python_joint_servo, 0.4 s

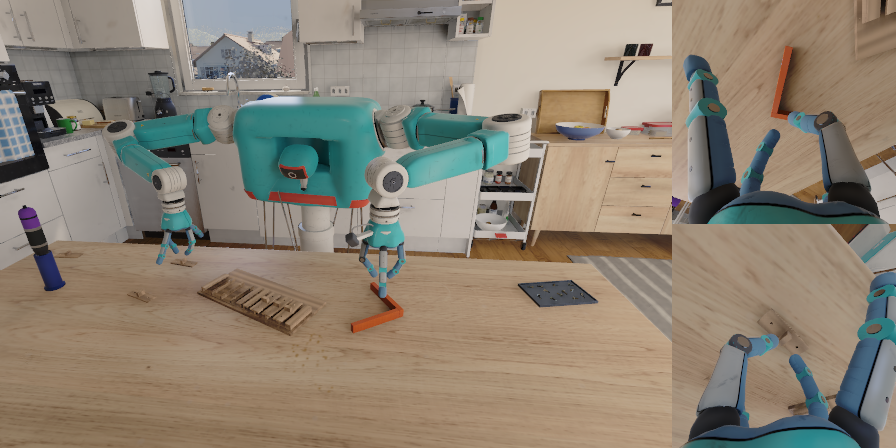R joints 47 79 -67 136 66 -75 -20, 308 -313 43, 5 0 -100, 0 100 0, 22, tips 0 -17 123, 96 0 109, 0 18 123, -90 0 114. L joints 71 73 -73 116 -91 80 -21, 413 300 124, 0 0 -100, 18 -98 0, 18, tips 0 15 123, 90 0 114, 0 -16 123, -96 0 109. Torso joints 406. Base. Camera 1090 404 535, -88 -27 -40, -28 96 -2
right.servo_j([0.819, 1.377, -1.171, 2.374, 1.160, -1.307, -0.346])
right.gripper.move(0.022)
right.move_thumb(0.000, -0.017, 0.123)
right.move_index(0.096, 0.000, 0.109)
right.move_middle(0.000, 0.018, 0.123)
right.move_ring(-0.090, 0.000, 0.114)
left.servo_j([1.242, 1.274, -1.267, 2.028, -1.597, 1.401, -0.373])
left.gripper.move(0.018)
left.move_thumb(0.000, 0.015, 0.123)
left.move_index(0.090, 0.000, 0.114)
left.move_middle(0.000, -0.016, 0.123)
left.move_ring(-0.096, 0.000, 0.109)
torso.move(0.406)
base.move(0.000, 0.000, 0.000)

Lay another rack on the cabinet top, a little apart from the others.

right.servo_j([0.779, 1.332, -1.195, 2.329, 1.091, -1.288, -0.310])
right.move_index(0.096, 0.000, 0.108)
right.move_middle(0.000, 0.017, 0.123)
right.move_ring(-0.094, 0.000, 0.111)
left.move_thumb(0.000, 0.016, 0.123)
left.move_index(0.094, 0.000, 0.110)
